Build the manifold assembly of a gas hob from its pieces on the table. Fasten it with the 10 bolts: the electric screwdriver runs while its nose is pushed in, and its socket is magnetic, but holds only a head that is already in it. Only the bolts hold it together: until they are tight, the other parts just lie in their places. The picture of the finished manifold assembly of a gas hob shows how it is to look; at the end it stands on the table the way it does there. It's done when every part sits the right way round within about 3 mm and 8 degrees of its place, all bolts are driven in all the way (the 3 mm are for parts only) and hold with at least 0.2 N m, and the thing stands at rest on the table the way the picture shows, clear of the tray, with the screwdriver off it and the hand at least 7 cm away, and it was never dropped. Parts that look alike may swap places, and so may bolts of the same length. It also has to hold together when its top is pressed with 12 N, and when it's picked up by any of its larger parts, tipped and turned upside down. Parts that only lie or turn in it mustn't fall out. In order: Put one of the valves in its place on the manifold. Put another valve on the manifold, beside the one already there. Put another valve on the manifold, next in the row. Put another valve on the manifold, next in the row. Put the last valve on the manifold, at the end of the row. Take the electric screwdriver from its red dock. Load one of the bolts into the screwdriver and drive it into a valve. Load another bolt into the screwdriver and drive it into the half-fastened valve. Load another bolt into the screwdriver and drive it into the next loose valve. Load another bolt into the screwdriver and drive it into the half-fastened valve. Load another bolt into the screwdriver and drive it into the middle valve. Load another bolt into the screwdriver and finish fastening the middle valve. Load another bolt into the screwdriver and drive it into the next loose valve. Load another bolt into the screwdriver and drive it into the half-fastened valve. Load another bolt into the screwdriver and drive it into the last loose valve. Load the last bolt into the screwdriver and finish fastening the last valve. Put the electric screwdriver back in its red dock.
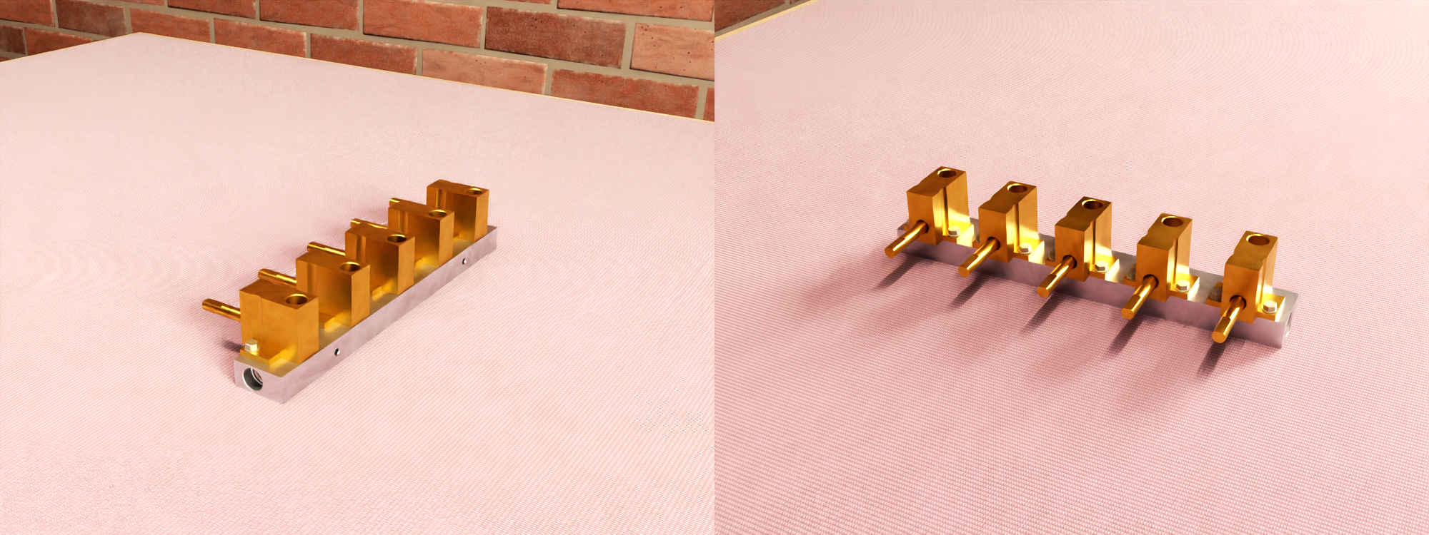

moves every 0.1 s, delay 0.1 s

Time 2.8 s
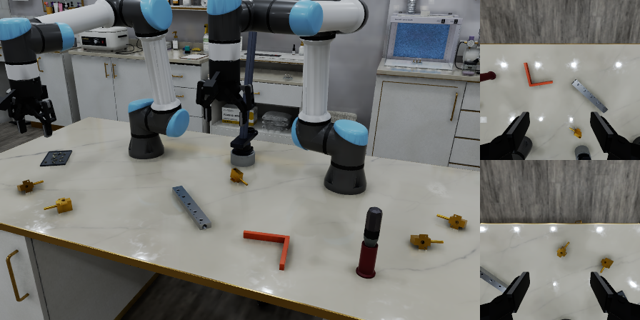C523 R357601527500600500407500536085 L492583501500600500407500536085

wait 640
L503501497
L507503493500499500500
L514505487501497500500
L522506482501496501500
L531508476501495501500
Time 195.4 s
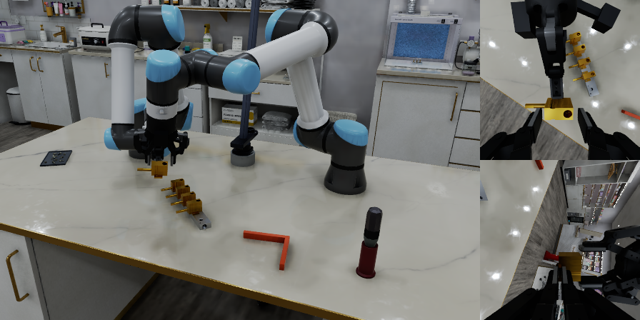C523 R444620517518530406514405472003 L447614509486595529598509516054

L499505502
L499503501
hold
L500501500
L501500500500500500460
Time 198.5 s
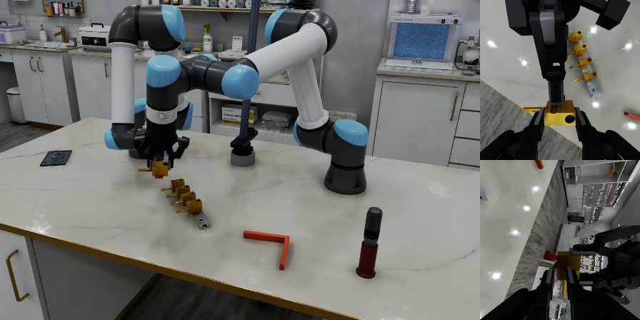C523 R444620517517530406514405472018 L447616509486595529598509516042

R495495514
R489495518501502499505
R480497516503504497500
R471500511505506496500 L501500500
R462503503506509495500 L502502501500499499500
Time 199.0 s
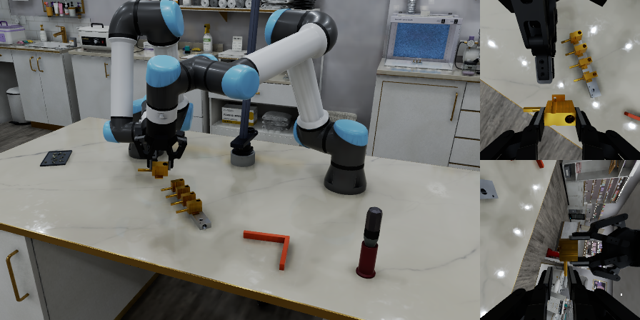C523 R435618525514533407509406468023 L447616509486595529598510516042

R455504495507512493500 L503503501499499499500
R451507492508514492500 L504504502498498498500
R451509494507514493504 L505506502498498498500
R453510497507514493500 L506507502498498498500
R453510499507515492506 L507507503498497498500
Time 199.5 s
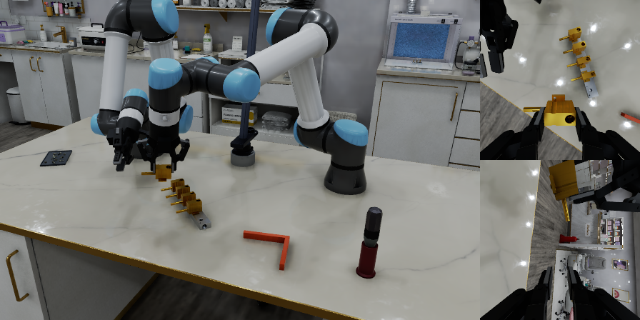C523 R410622523497544410487411457027 L450619510488596526598507519042

R451509501507515492500 L507507504497497498500
R452509503507515492500 L506508503497498498500
R451508505506516492500 L506508503498498498500
R450509508506516492504 L507508503498497498500
R451509511506516491500 L507508503497497498500
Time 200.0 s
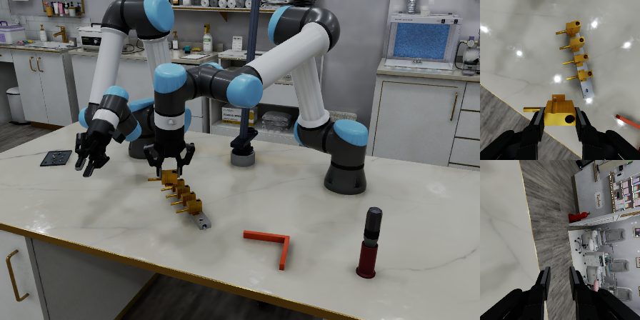C523 R383627525481556419460421454033 L453624512491597521597504524042

R454508513505515491503 L506507504498498498500
R457508516505516492500 L506507504498498498500
R458508518505516492500 L508507504497497498500
R459507519504516492500 L508507504497497499500
R459508520504516492504 L507507504498497498500
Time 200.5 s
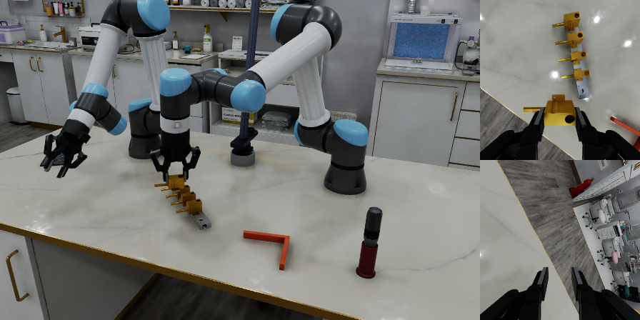C523 R359632533470566432435433463036 L457628514493599516596502529042

R460508523504516492500 L507507504498498498500
R461508525504516492503 L508507505497498498500
R463508527504516492500 L508506504497497499500
R465508527504516492500 L508506503498497499500
R467507528503516492500 L508505503498497498500
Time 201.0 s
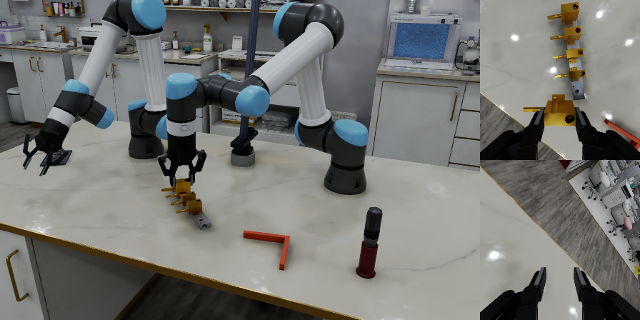C523 R338637547463576446417447481042 L461632516495599511594501534042

R469508529503516492504 L508506504497497498500
R471507530503517492500 L508506504497498499500
R473506530503517492503 L508505503498498499500
R474507531503516492500 L508504504498497498500
R475507533503516493503 L508505505497497498500
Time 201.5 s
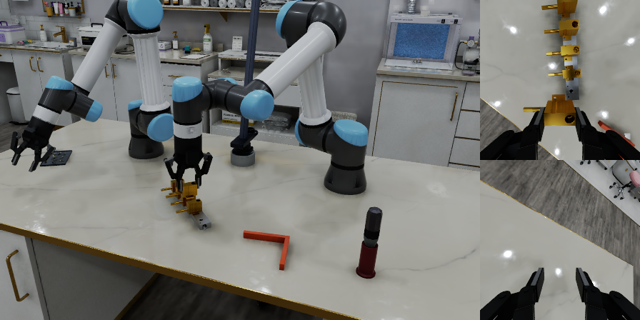C523 R322641564462584461408462507049 L466636518498600507592500538042

R478506534502516493500 L508505504497497499500
R481505535502516493500 L508505504498497499500
R483505535502517492500 L507506504498498499500
R484505534502517492504 L507507504498498499500
R485505534502517493500 L506507504498498499500
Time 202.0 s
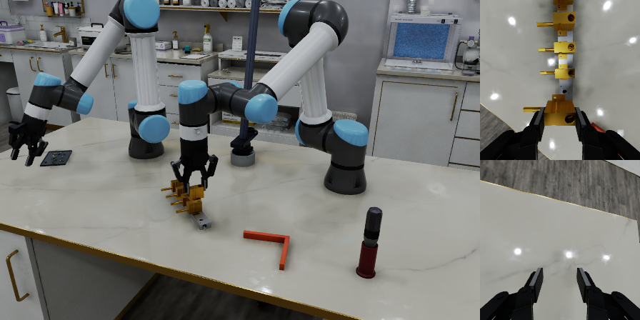C523 R311644583465590475410475534055 L470639521500600502590500543042

R487504535502516493503 L505506503498498499500
R489503536502516493500 L503506502
R490503536501517493500 L502506501
R491503536501517493500 L501507500
R493502536502517492504 L501507499
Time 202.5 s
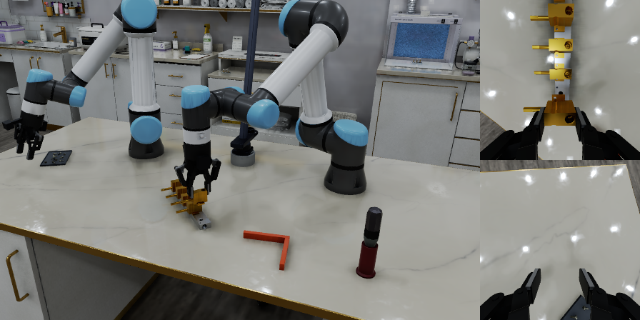C523 R305646602472595486422486561058 L471643522500600500590500544042

R495502536502517492500 L501506499
R498502536501516493503 L500506500
R500502535501516493500 L500506500
R500501535501517493500 L500507500
R500502535501517493500 L500507499
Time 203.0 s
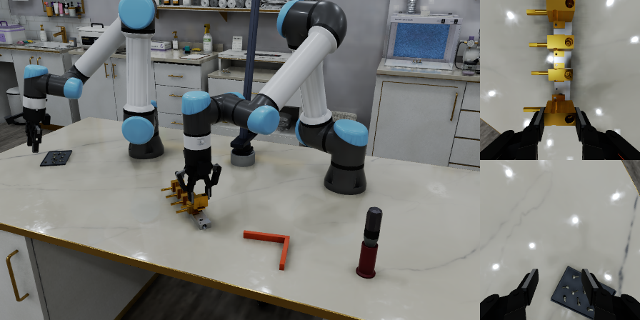C523 R304647622483598495443494582064 L472647521500600500590500544042

R502503534501516493504 L500507500
R505502533502516493500 L500506501
R506500531502517493503 L500505501
R507499527501516493500 L500505500
R507499524500513494500 L500505500
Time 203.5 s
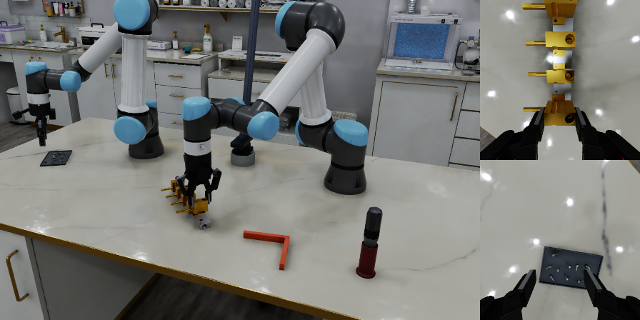C523 R307648640495600499471499596071 L472651521500600500590500544042

R506499518501510495500 L501504500
R504499513501507496500 L500503500
R502499507
hold
R501500500
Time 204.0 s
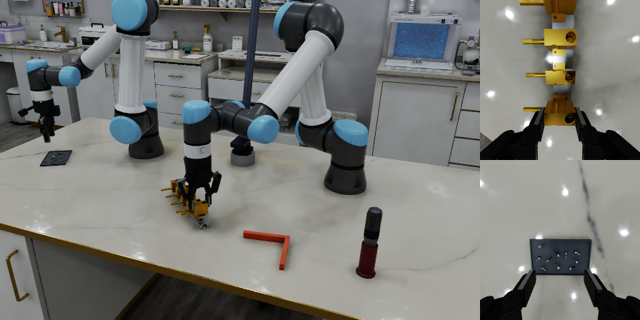C523 R309647646500600500481500598071 L472653521500600500590500544042

hold
R500500500500501500500
hold
R500500500500500500500
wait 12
L500501500
L500502500
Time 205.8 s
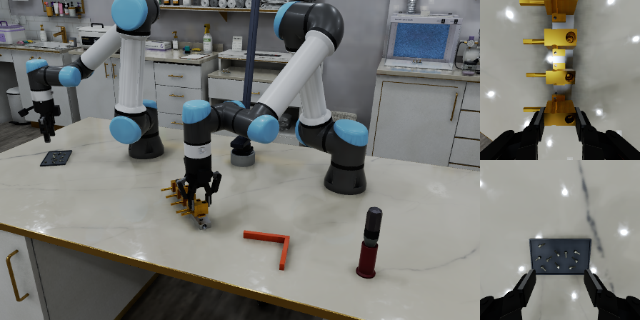C523 R309647646500600500482500598071 L472653521500600500590500544042

L500504500
L501506500
L501507501
L500506501
L499505500500500501500
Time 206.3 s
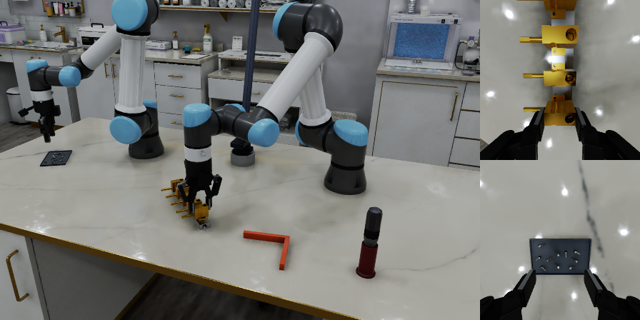C523 R309647646500600500482500598071 L472656522500600500590500544042

L500504500
L500503500
L500503500
hold
L500504501
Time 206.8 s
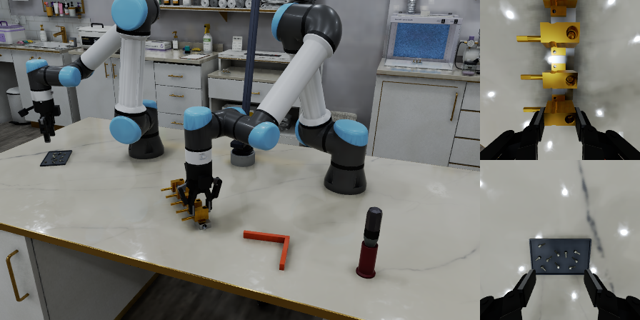C523 R309647646500600500482500598071 L472658521500600500590500544042

L500504501
hold
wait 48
L500503501501500500514
hold
hold
